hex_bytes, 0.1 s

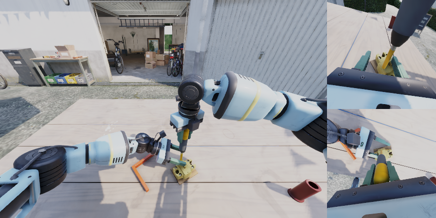R 82 333 296, 0 100 0, 88 0 48, 31. L 93 481 307, 94 32 -13, -13 -1 -99, 60. Base. Camera 550, 0 56 83, 100 0 0

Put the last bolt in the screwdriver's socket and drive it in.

801802769800800800FEE800800800800800800753800800800
